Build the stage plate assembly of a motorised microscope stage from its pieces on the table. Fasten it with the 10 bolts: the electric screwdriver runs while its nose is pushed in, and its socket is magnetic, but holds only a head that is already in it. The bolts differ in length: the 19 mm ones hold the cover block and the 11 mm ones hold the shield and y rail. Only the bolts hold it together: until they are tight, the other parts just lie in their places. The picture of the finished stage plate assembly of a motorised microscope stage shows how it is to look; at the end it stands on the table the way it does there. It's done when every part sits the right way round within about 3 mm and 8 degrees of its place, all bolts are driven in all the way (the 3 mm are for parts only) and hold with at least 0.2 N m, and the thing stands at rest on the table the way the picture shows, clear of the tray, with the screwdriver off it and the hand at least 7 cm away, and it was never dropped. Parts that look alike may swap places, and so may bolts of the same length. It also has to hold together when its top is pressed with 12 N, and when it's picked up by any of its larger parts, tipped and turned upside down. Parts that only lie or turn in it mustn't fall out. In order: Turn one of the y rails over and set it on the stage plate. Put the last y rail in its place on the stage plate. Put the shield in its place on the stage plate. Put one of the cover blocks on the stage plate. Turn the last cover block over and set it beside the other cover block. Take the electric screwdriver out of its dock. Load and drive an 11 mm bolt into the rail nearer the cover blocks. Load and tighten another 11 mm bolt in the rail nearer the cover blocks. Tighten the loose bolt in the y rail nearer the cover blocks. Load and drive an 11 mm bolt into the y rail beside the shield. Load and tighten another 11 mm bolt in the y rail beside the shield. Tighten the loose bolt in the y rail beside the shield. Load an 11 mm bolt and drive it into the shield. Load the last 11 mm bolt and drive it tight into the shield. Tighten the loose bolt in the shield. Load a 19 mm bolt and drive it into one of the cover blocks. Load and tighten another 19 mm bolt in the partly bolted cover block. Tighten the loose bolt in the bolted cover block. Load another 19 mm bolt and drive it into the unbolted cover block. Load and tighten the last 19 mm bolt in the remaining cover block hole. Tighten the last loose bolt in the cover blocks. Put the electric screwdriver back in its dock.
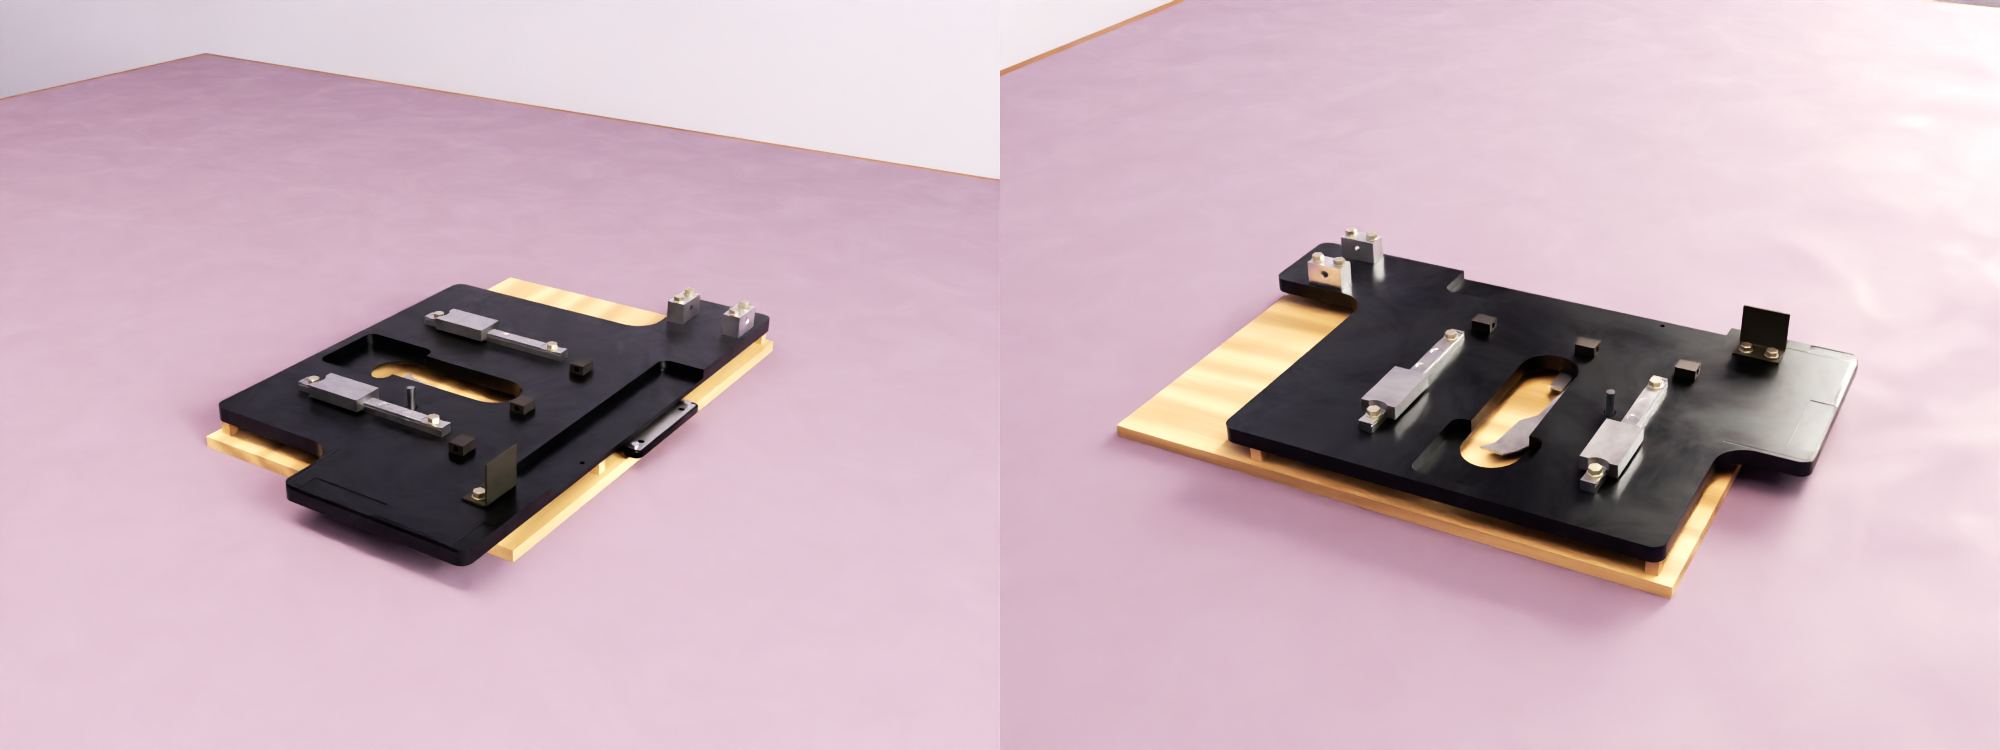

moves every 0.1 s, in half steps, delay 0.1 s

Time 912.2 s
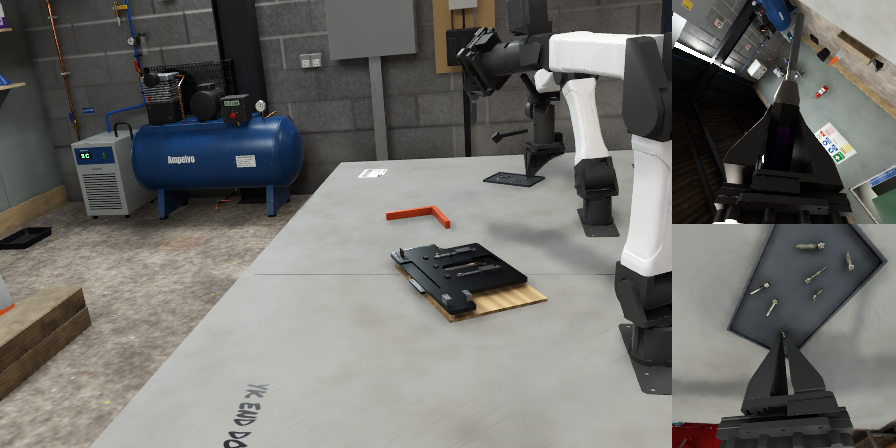C519 R624633707498600498502502600010 L563541577448509585438564454030

hold
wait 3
R499514496496500501503
hold
hold
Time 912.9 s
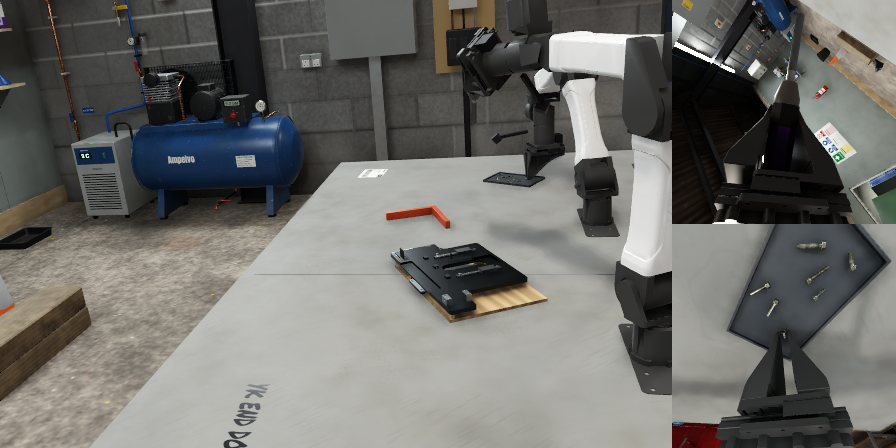C519 R624633707498600497502503600011 L563541577448509585438564454030

R499514496496500501496
hold
hold
hold
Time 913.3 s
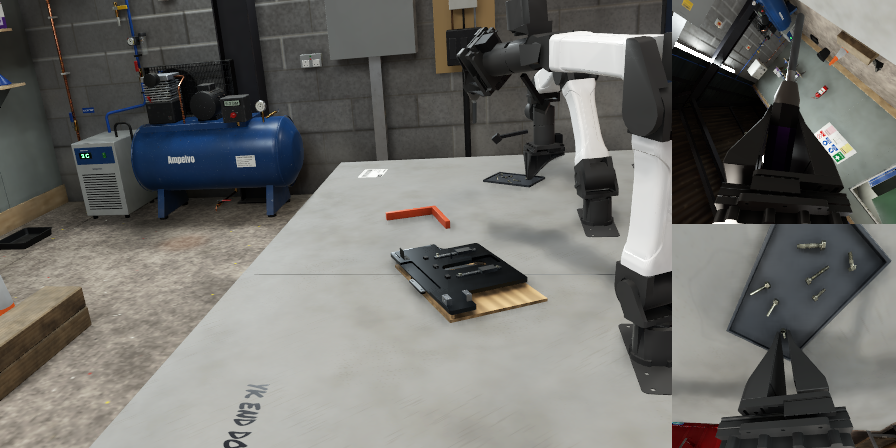C519 R624633707498600497502503600010 L563541577448509585438564454030

hold
hold
R501514496496500501503
hold
R499514496496500501497
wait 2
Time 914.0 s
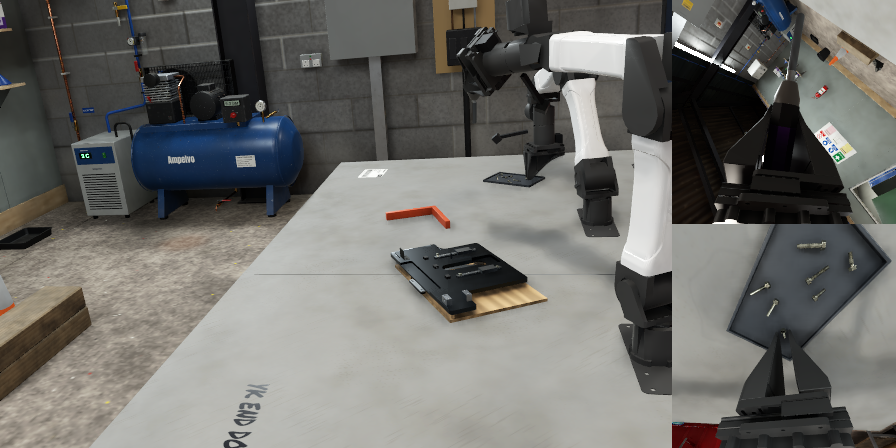C519 R624633707498600497502503600007 L563541577448509585438564454030

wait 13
R499516496
R499520496494500502500
R500522494
R500524494494500500497
hold
R500524492
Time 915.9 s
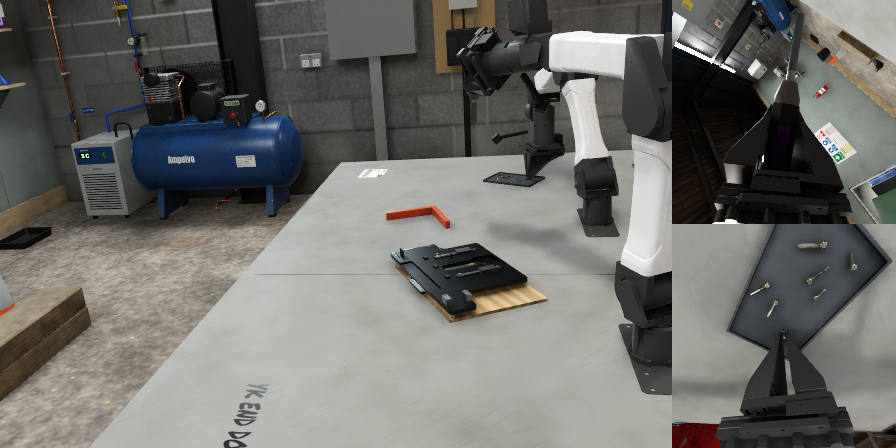C519 R624634707498600497502503600007 L563540577448509585438564454030

hold
hold
R500524492494500500505
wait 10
R500518494494500502514
R499512496496500501505
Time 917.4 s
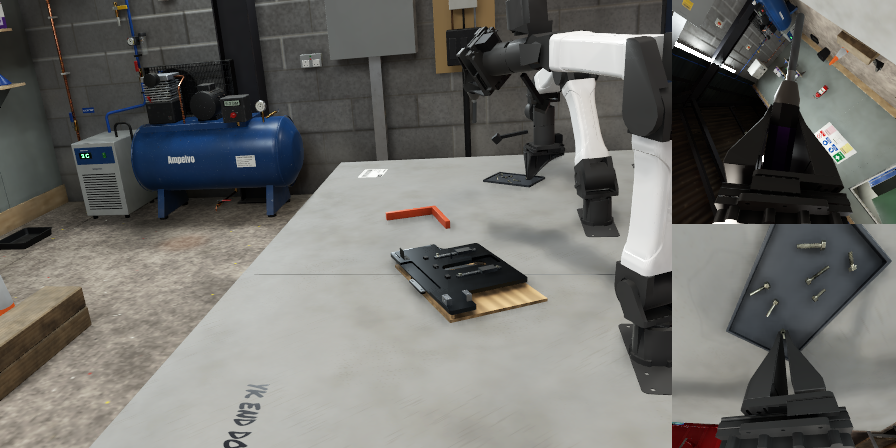C519 R624634706498600497502503600008 L563540577448509585438564455030

R498508509502500501495
hold
R498494507502500501500
R497468511506500500500
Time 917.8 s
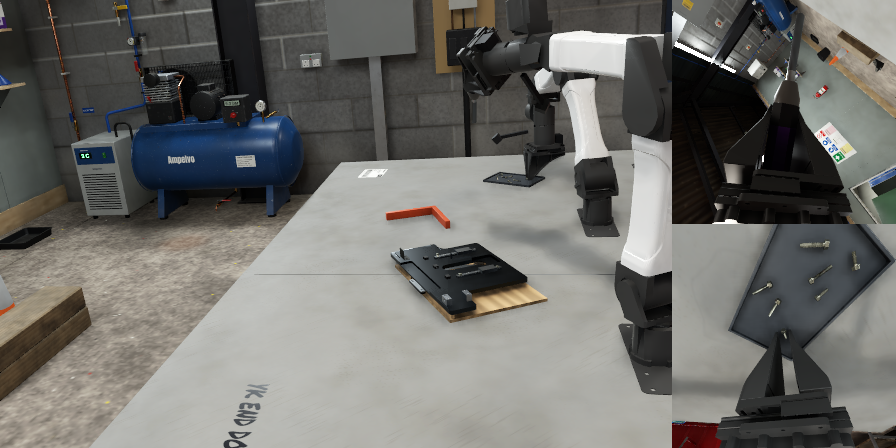C519 R624634706498600496502504600014 L563540577448509585438564455030

R496454514509500502500
R493446512511498501503
R493446512511498501503
R494452508509498502494
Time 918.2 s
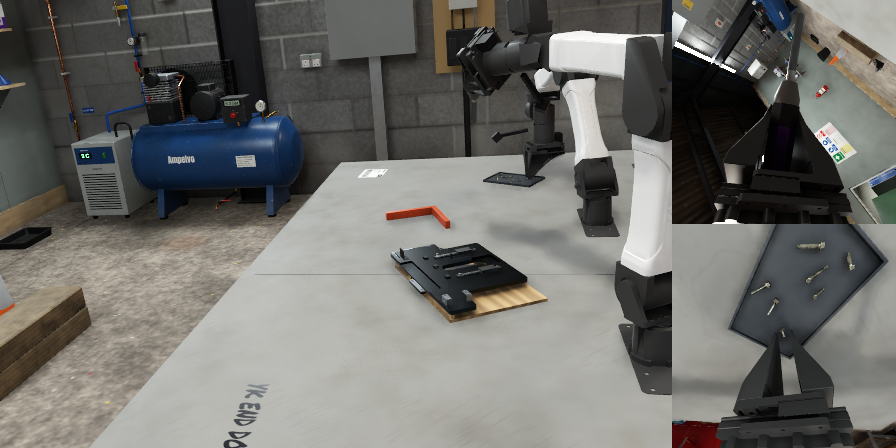C519 R624632707498600497502503600017 L563540577448509585438564455030

hold
hold
hold
hold
hold
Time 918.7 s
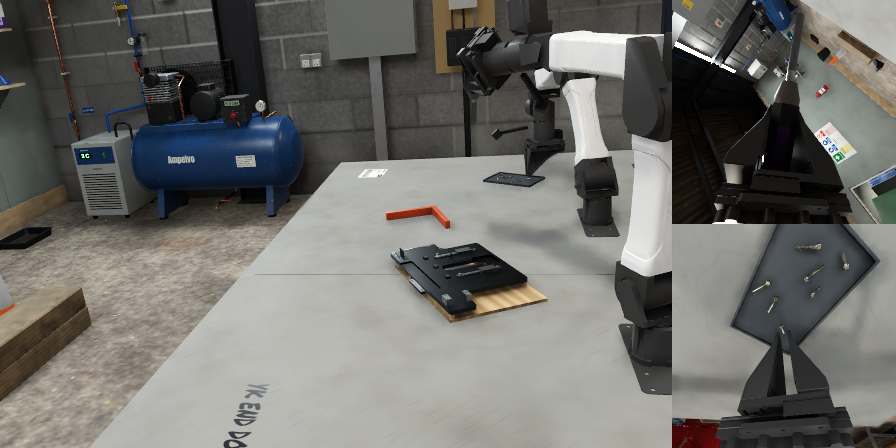C519 R624630707498600497502503600011 L563540577448509585438564455030

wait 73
R499476504508498500500
R511488501510496497500
R520504496507492496500
R524528489503492497500
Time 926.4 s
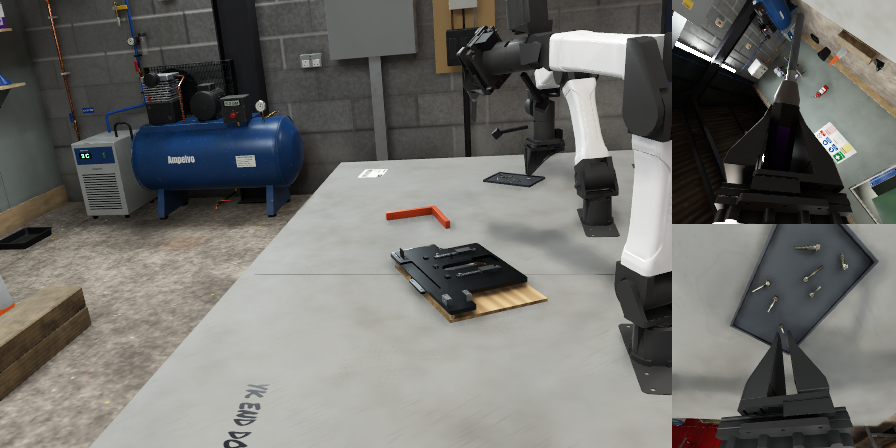C519 R624630707498600498502502600011 L563540577448509585438564455030

R523542485497492497500
R520538492
R515532495
R510528499
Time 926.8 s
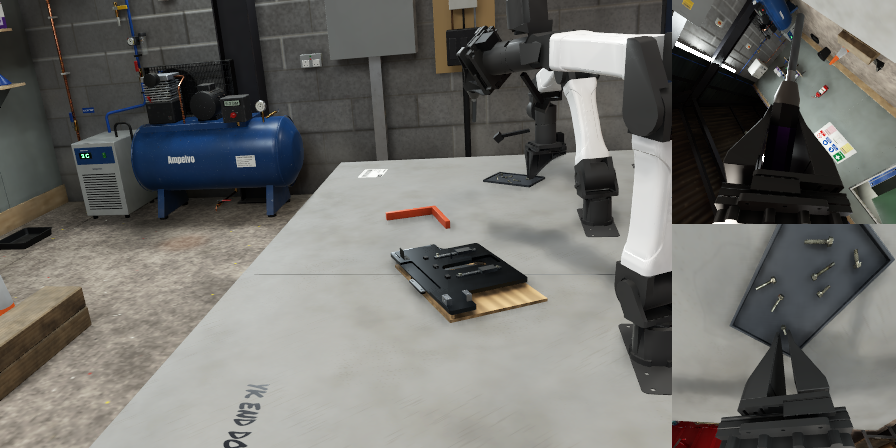C519 R626633705498600498499502600011 L563540577448509585438564455030

R504526501498498499500
hold
hold
hold
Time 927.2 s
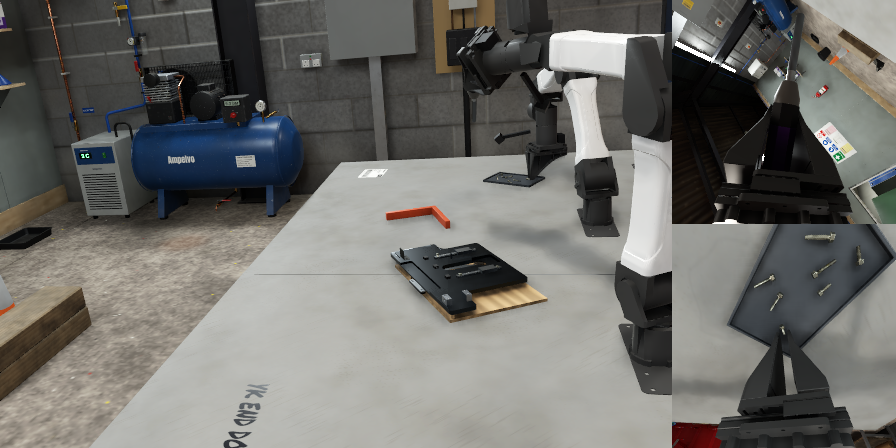C519 R626634706498600499499501600011 L563540577448509585438564455030

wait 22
R504520499498498499500
R496512507501498502500
R489504518504498505500
R487502519506498505500
hold
R491502519
hold
hold
hold
hold
hold
hold
hold
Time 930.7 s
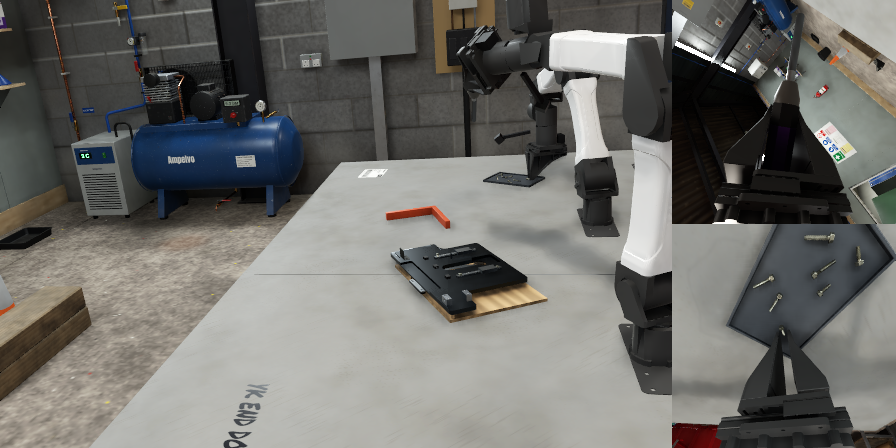C519 R625634706498600499498501600011 L563540577447509585438564455030

R493502517
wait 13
R494494514505504503500
R498478513507512502500
R500470513509516502500
R502468512509516502500
hold
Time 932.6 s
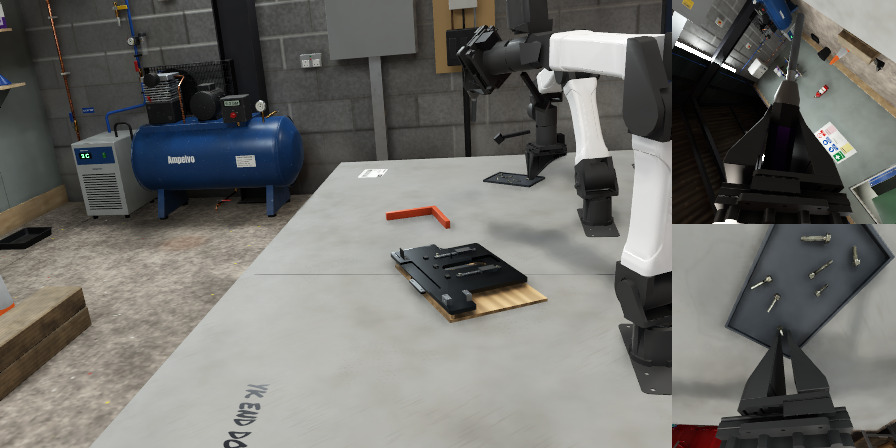C519 R625634706498600499500501600011 L563540577447509585438564455030

hold
hold
hold
hold
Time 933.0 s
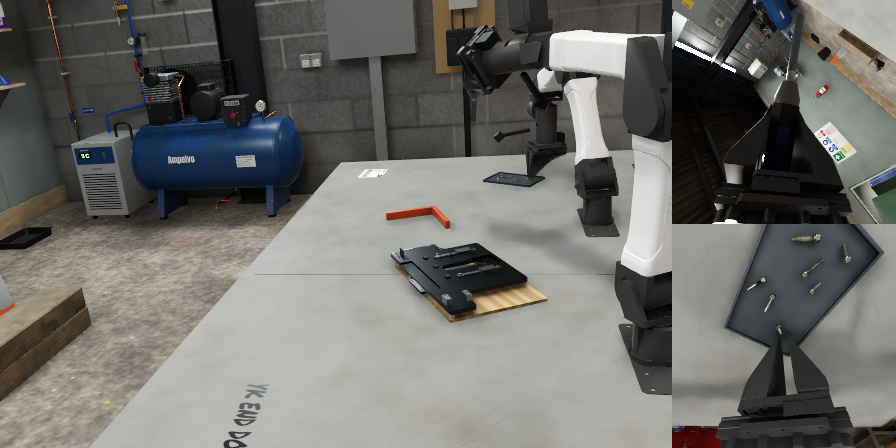C519 R625632707498600501504499600011 L563540577447509585438564455030

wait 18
R499486502502502501500
R497506497498498501500
R498522492494494502500
R499526490494492500500
R499528490
R499528490494492500500
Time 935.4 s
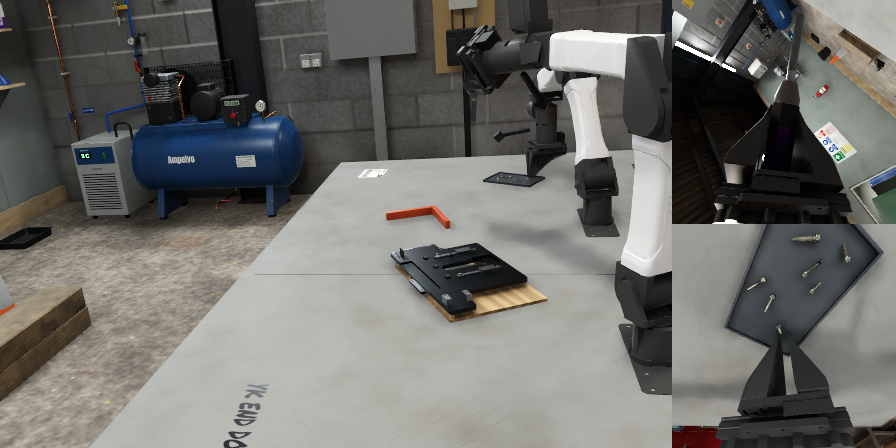C519 R625633707498600500503500600011 L563540577447509585438564455030

hold
hold
hold
hold
hold
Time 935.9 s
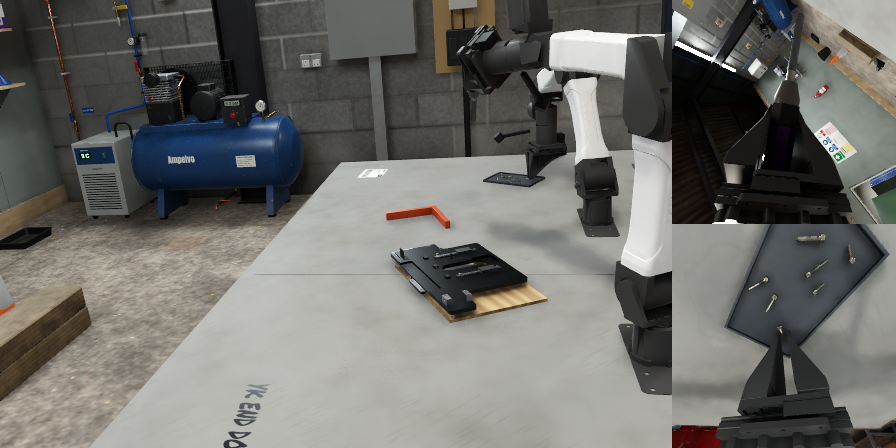C519 R625633707498600500501500600011 L563540577447509585438564455030

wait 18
R499522496494498500500
R499520496494500500500
R499522496
R499522496494500500500
R499522496492500500497
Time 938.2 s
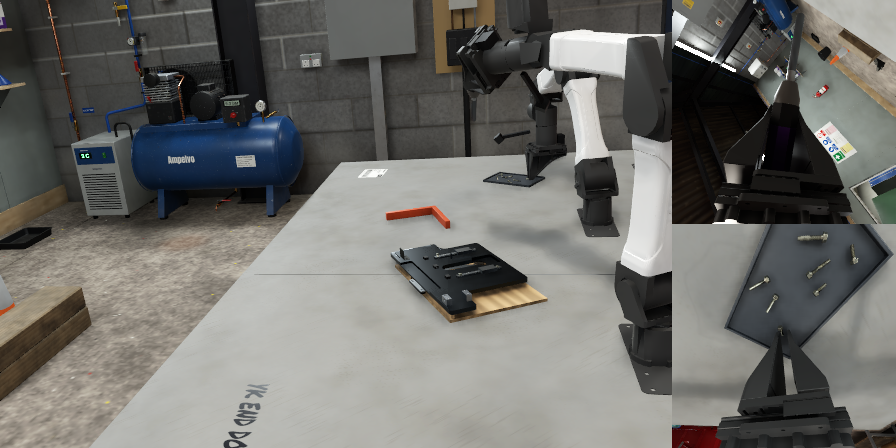C519 R625634706498600499501501600011 L563539577447508585438564455030

hold
R499522496492500500497
hold
R499522496
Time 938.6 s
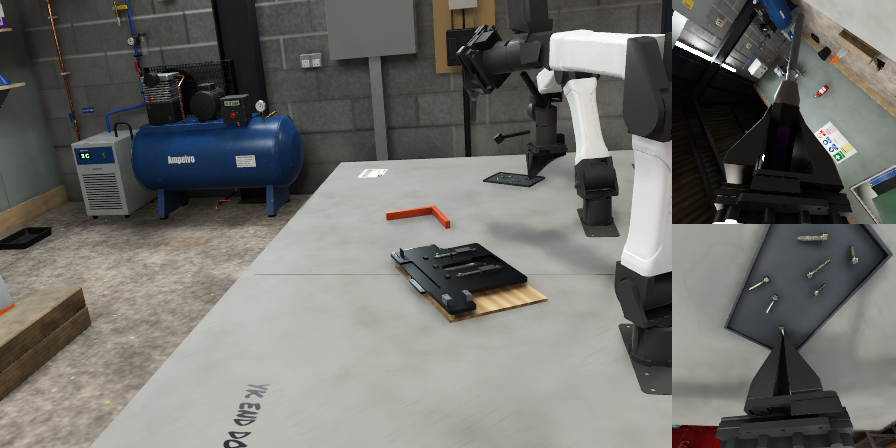C519 R625634706498600499502501600002 L563539577447508585438564455030

hold
R499522496494500500497
hold
hold
R499522496494500500505
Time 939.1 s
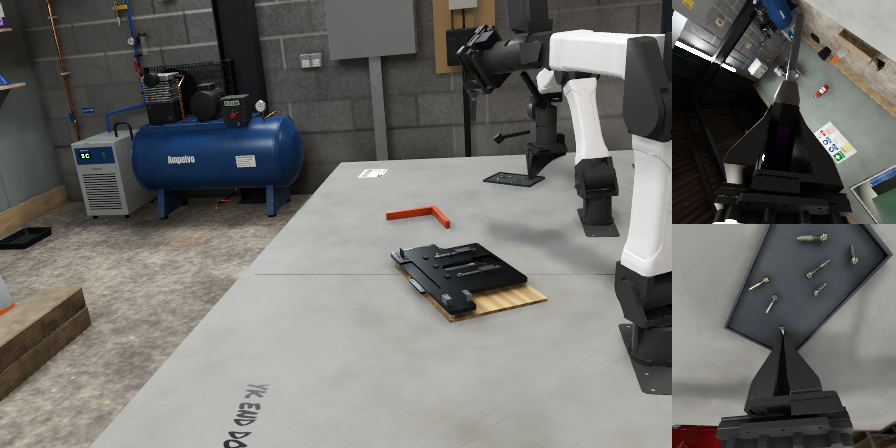C519 R625634707498600499502501600001 L563539577447508585438564455030

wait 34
R499508498496500501500 L505434490519502509500
R497468503502500501500 L504462507517500507500
R489426503507498502500 L501490525514498506500
R465398494509492508500 L504510541514498504500
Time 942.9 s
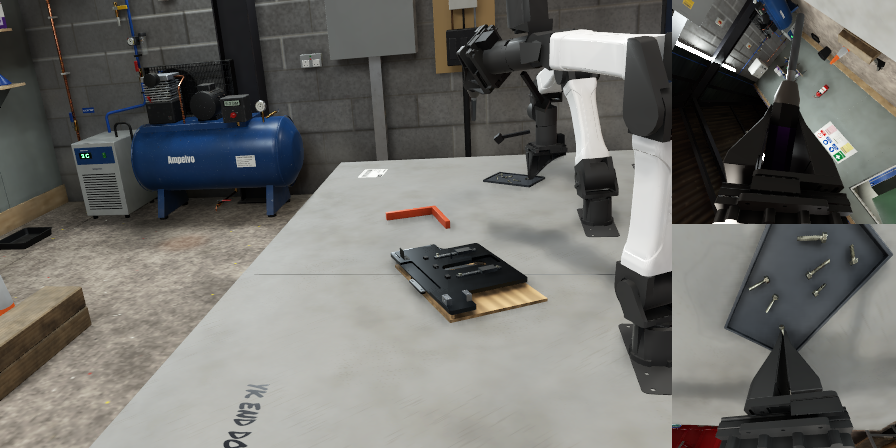C519 R625634706498600498501502600002 L563539577448508585437564455030

R435382480510486514500 L504524553515498502500
R398390453509476522500 L505526557
R368408429502466529500 L505514551
R356424412499460532500 L503488537
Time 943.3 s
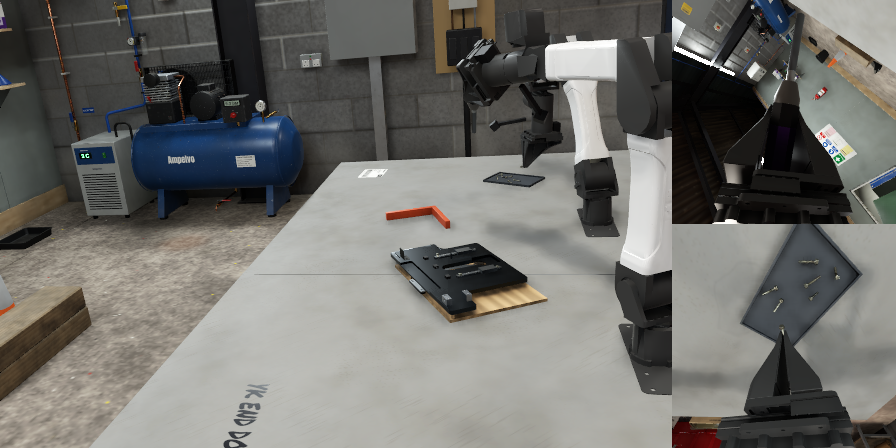C519 R619622705495600502496498600002 L564548583448512585438563453030

R359438398495460533500 L501462525
R369446385493460531500 L499446517
R376442381495462533500
R381434375498462534500
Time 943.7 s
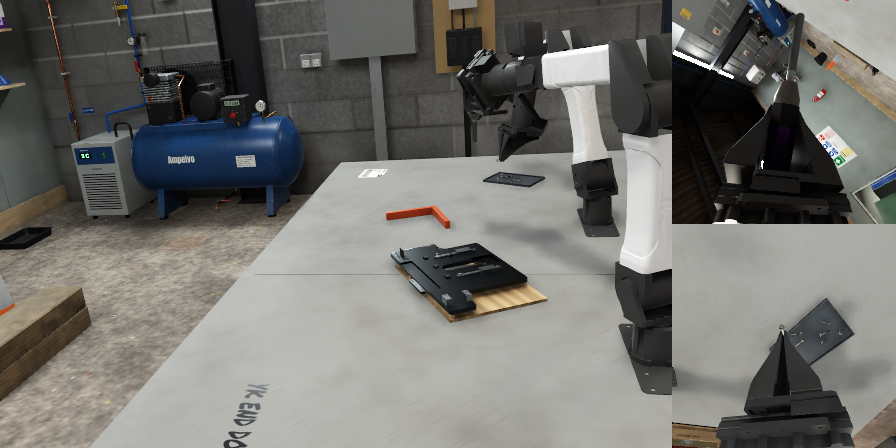C519 R599615694482598500478497598002 L565551585448512585438563453030

R387430369496460535500
R395428360496460535500
R404430355494460535500
R414432353491458534500
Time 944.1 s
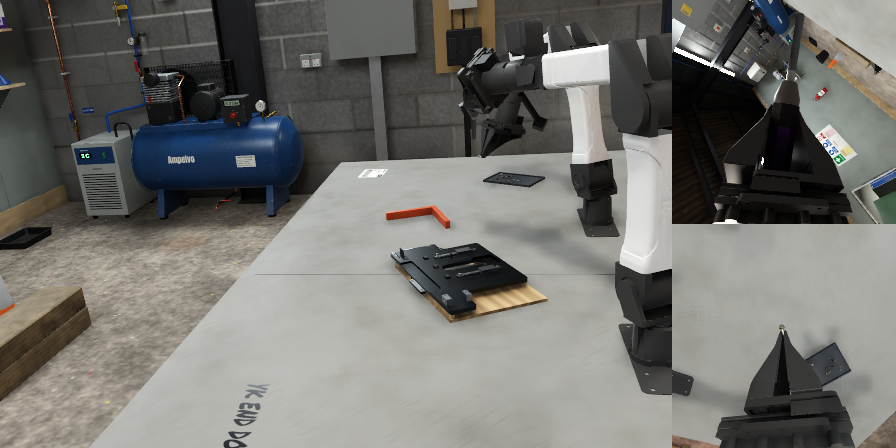C519 R584607678470595496462492592002 L565551585448510585437563454030

R421434350490458534500
R428432350487458533500
R436434344485458534500
R448434336485456532500
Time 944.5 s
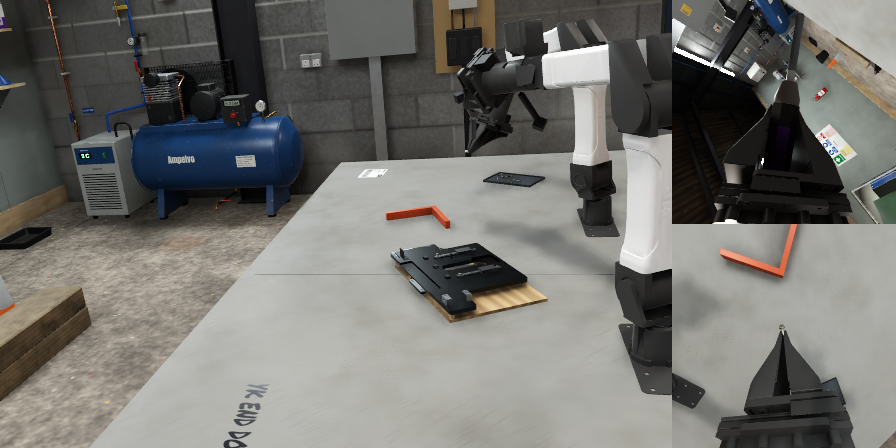C519 R572599659459590487446488583002 L565551585448510585437563454030

R459434331483456532500
R473436328481456533500
R487440333480456531500
R498448342480458529500
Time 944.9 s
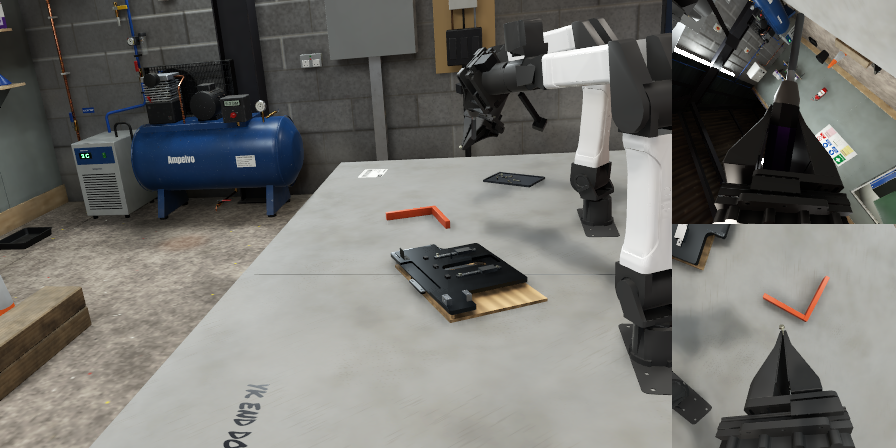C519 R565591637451583473432483571002 L565551585448510585437563454030

R508454353480460525500
R515458368480464523500
R518460386481468520500
R517466405484474517500
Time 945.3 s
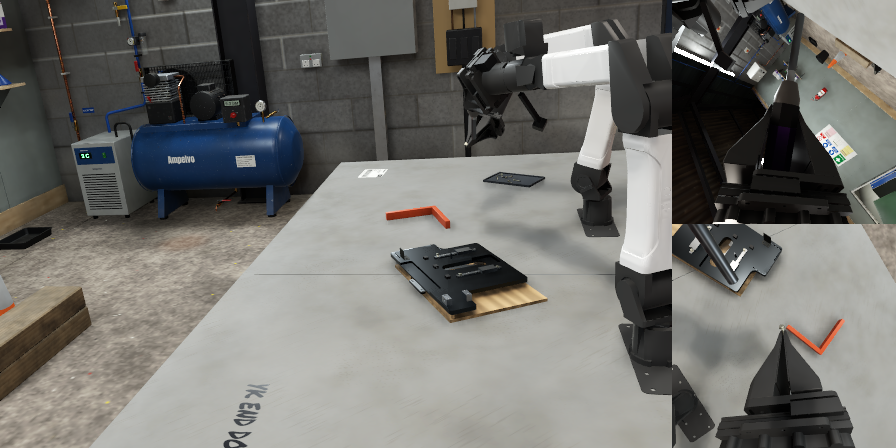C519 R565586618449575459422479559002 L565551585448510585437563454030

R517474424485480513500
R514480442488484510500
R513486459
R508490472
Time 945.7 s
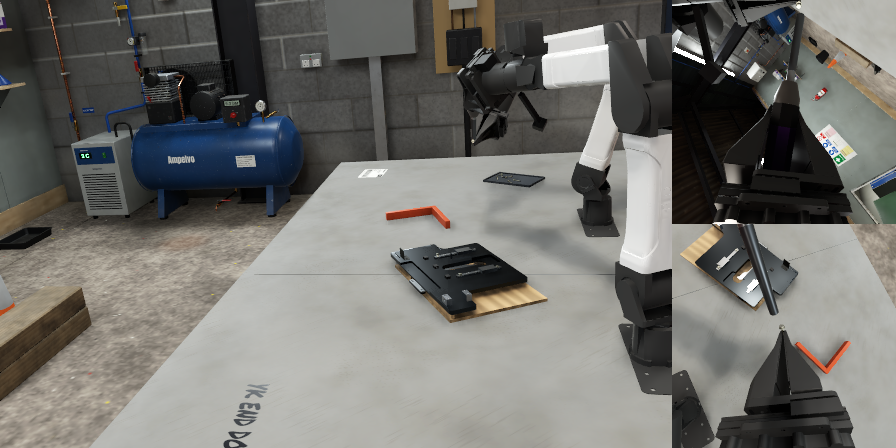C519 R567582609449571451418477552002 L565551585448510585437563454030

hold
hold
hold
hold
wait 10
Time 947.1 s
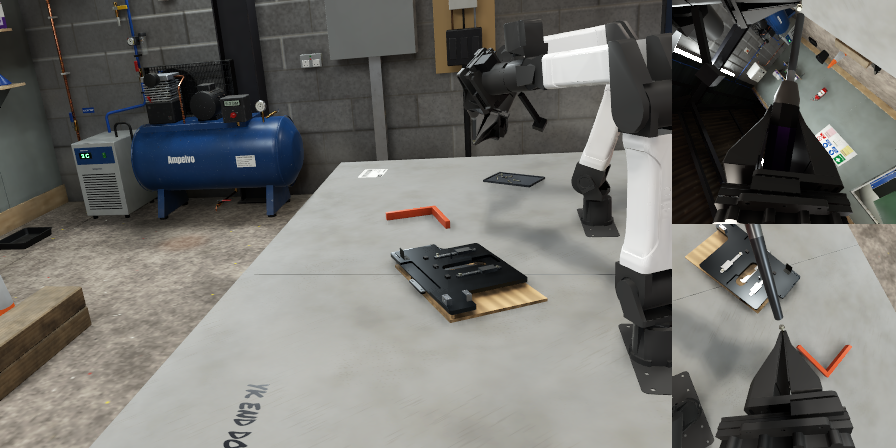C519 R567582608449570450417477551002 L565551585448511585438563454030

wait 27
L499458511521498502500
L500462515
L501462516
L501464518
L501466518521498502500
hold
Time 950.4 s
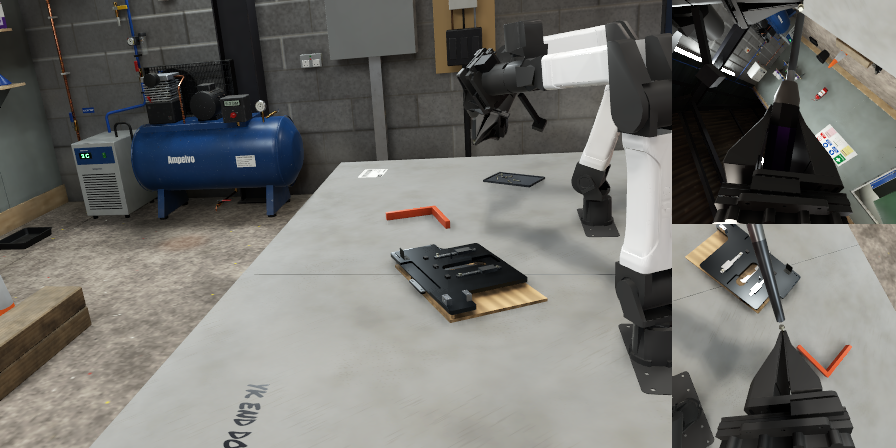C519 R567582608449570450417477551002 L565551586448510585437563454030

hold
hold
hold
hold
hold
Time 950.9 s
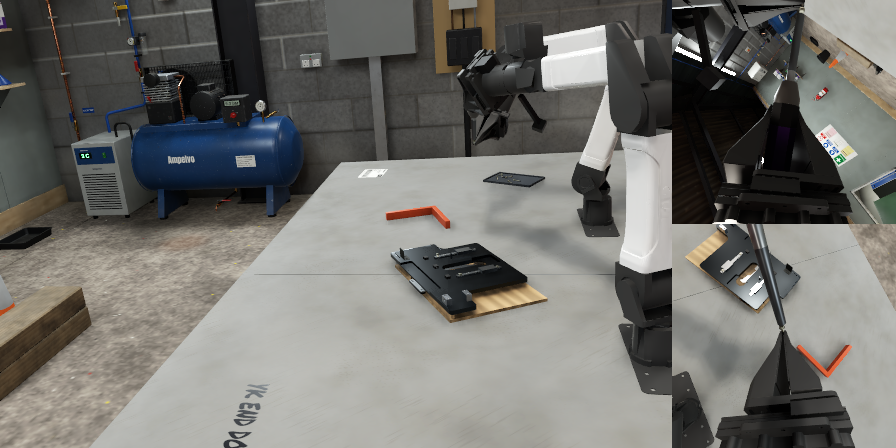C519 R567582608449570450417477551002 L565551587448510585437563455030

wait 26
R503494489
R499492496492504500500
R496490499492506500500
R494490502
hold
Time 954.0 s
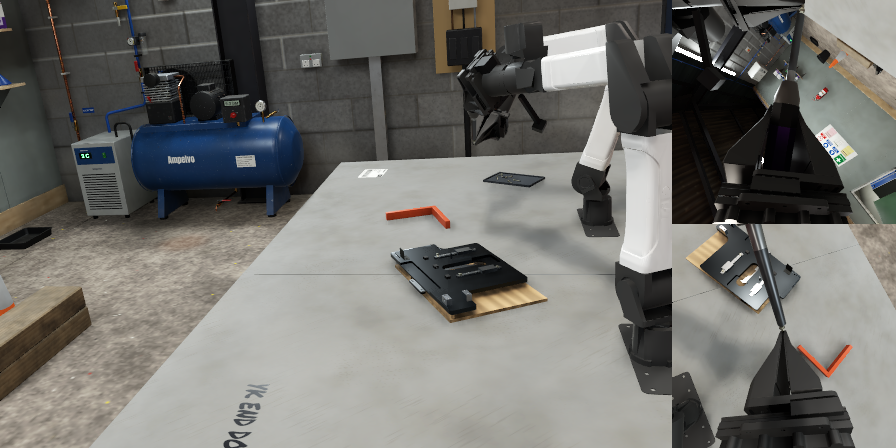C519 R567582608449570450418478552002 L565551587448510585437563454030

hold
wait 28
R496488495495500504500 L499448504521498502500
R497486490495498506500 L501436502522500504500
R497482489494498508500 L500430500523500506500
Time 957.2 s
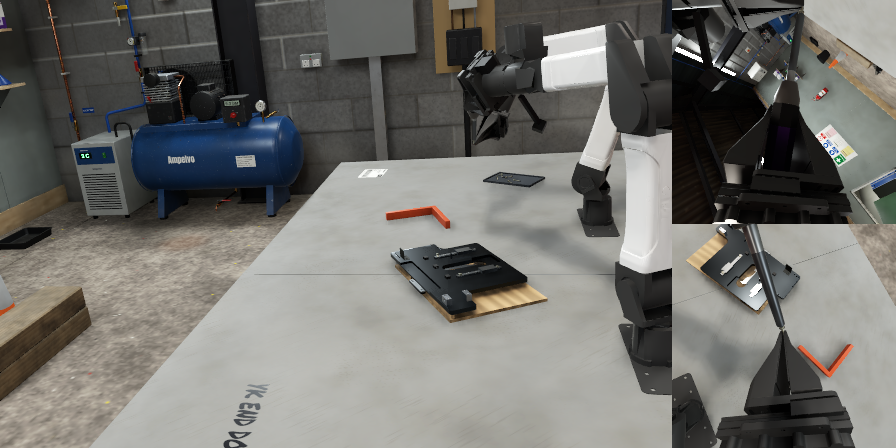C519 R567582608449570450418478553002 L565552587448510585437563454030

R497478489492498509500
R497476489492498509500 L502432501
R497476489 L502436501522500504500
R498476488492498509500 L505442503520502504500
R498476486 L505446503
L505448503518502503500
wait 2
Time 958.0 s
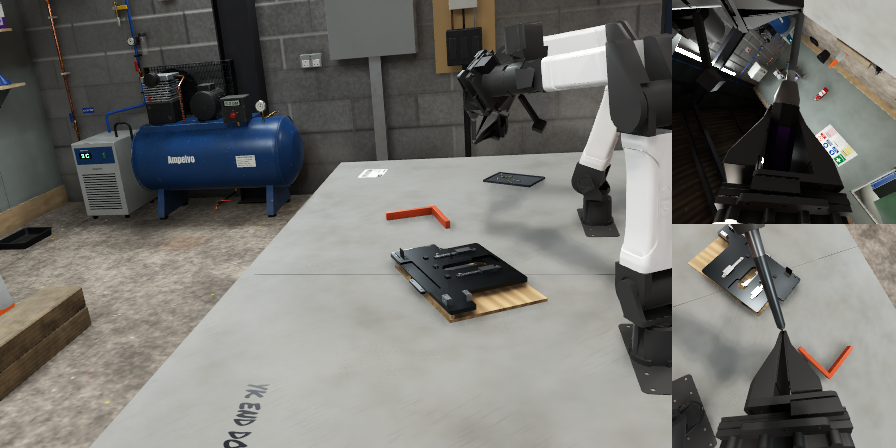C519 R567581607449569448418478553002 L565551587448510585437563455030

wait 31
R499474484491496511500 L507456504515502502500
R499464477488494514500 L513476509511506501500
R502442464479490521500 L523518514497510497500
R506402444462482534500 L541592519476520489500
R508390437457480538500 L546612520469522486500
R502428458472488525500 L529542512489512493500
R499462477488494514500 L514484504506506500500
R498476486494498508500 L507462502513502502500
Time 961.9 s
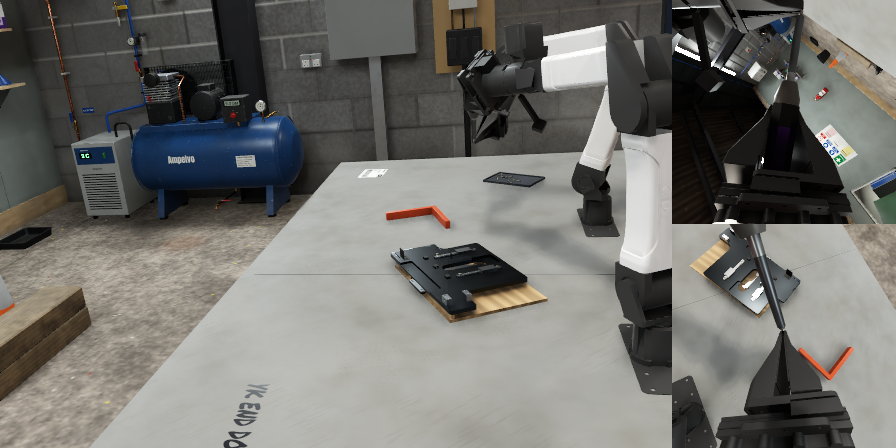C519 R567580607448567447418478553001 L566552587449510585437563455030

R497482489495498506500 L504454501516502504500
R498484488 L506454500
hold
hold
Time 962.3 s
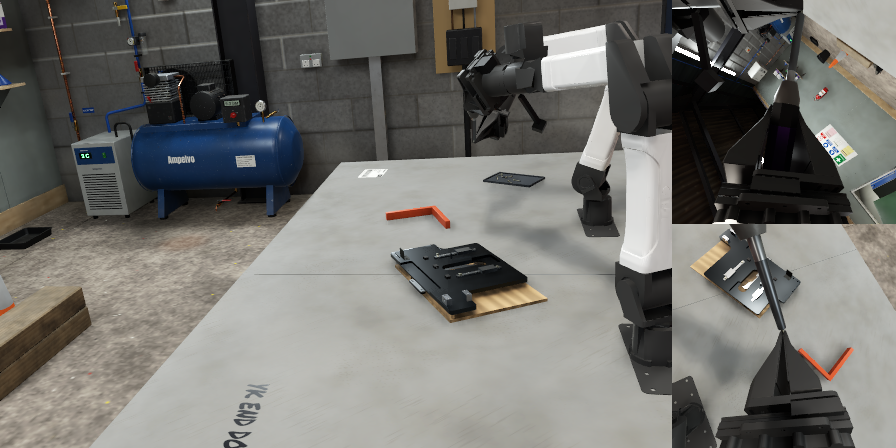C519 R567580607448567447418478553001 L565551587448510585437563455030

hold
hold
hold
hold
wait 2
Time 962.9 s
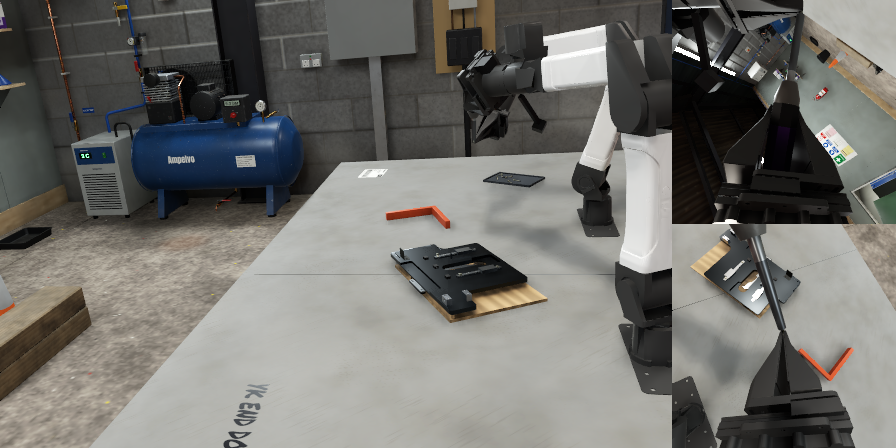C519 R567580607448567447418479553001 L565551587448510585437563455030

hold
hold
hold
hold
hold
hold
hold
hold
hold
hold
hold
hold
hold
hold
hold
hold
hold
hold
hold
hold
hold
hold
hold
hold
hold
R498492494499498504500 L506446500518502503500
R498502501502500499500 L503434497522500504500
R500512506505502496500 L503428497525500505500
R502520512508504493500
R502522514
hold
hold
R501522510508502493500
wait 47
R500516508505502496514
R499510504501500498509
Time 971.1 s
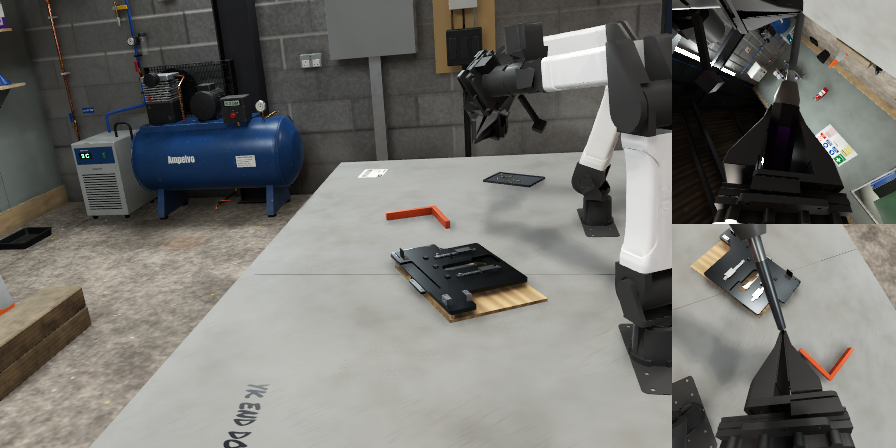C519 R567581607448568448418479553002 L565551587448510585437563454030

R499506502500500500500
hold
R503494503
R509474510497498503500
R520462519502494506500 L502414487
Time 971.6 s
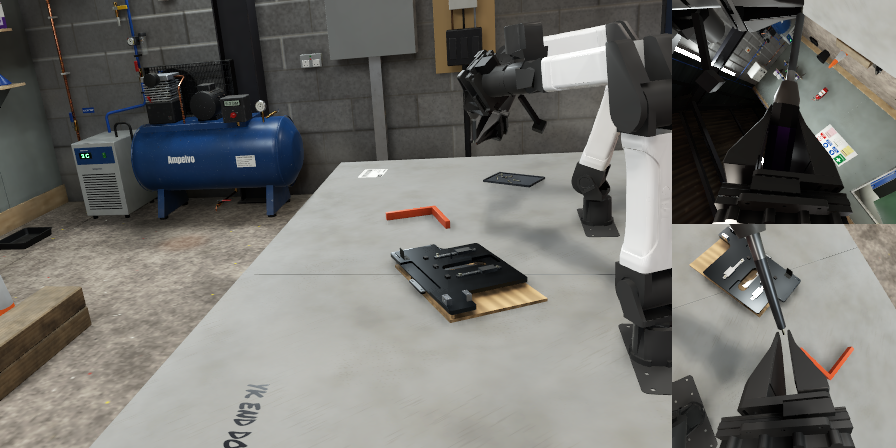C519 R567581607448568448418479553011 L565551587448510585437563454030

R532458530512484505500 L499388469526502509500
R531482520524468510500 L490402461512504513500
R525532494536446510500 L483450463492510521500
R517578474547428511500 L472496462469516528500
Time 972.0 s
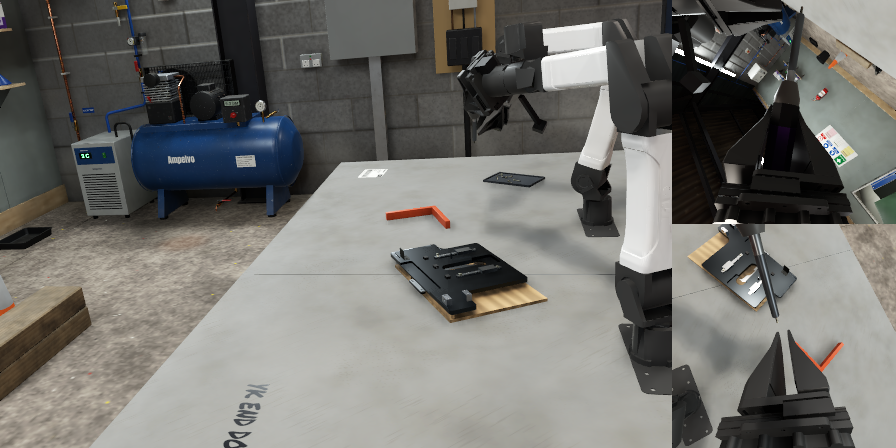C519 R569576612448569450417472548011 L564552586448511585437562454030

R509602466558416514500 L466538462450524536500
R503612468564410518500 L471582459434532539500
R499616477565410522500 L482616453424540538500
R497616484566410526500 L490632453422546534500
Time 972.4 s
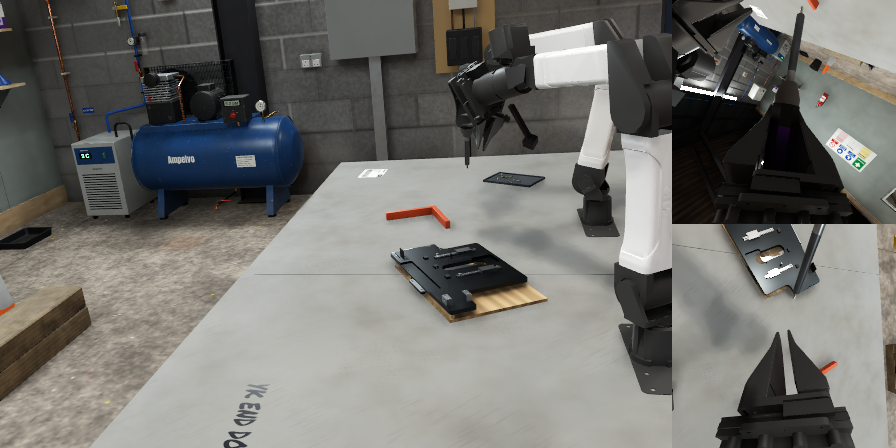C519 R570587605462577449408462510011 L559561580452526584427542446030

R494618487567408528500 L494630454429548528500
R490618488565408528500 L497610461444542523500
R486616494564406531500 L499582477466534519500
R483610499562408532500 L500562494484524515500
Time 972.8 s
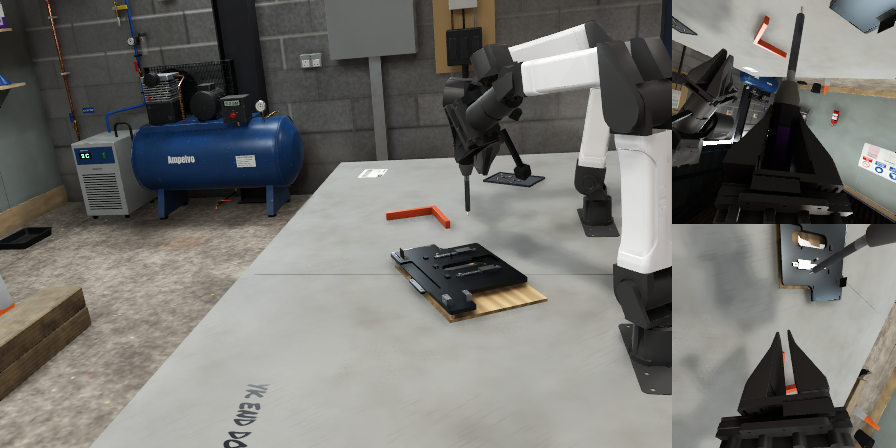C519 R571600600473586456418455463011 L558580573462550578415516449030

R481604499561408530500 L504550505
R469590495557414531500 L502538514
R448576486553422530500 L498518521
R432562477542438527500 L495500526515508508500
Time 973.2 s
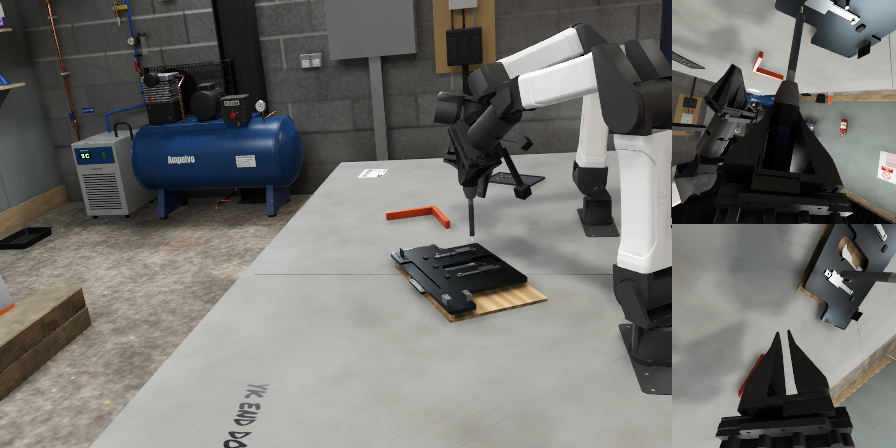C519 R569612597477592467447460425011 L559591570467557575412509454030

R427554466531460520500
R428542463
R433526466
R439514472
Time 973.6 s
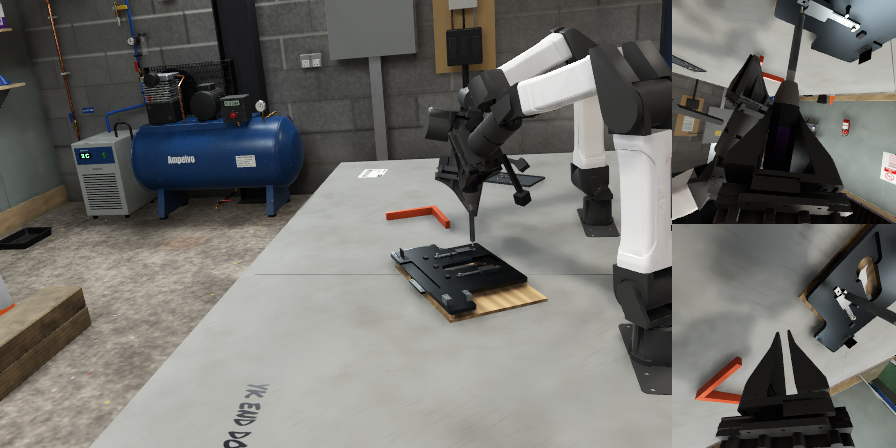C519 R563620591479594474468468411011 L559593570467557576411509455030

R450506480
R461504487 L494478521512504507500
hold
R474500495502504506500
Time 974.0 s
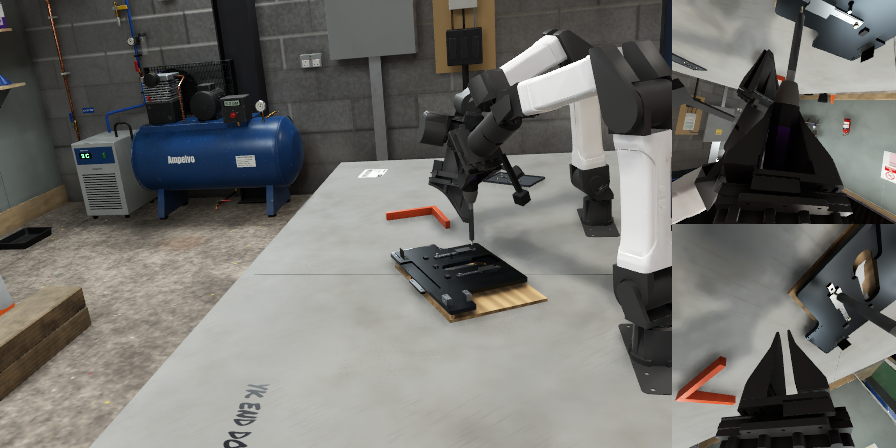C519 R559622588476594475470469410011 L559592571467556576411509455030

R478498496
hold
hold
hold
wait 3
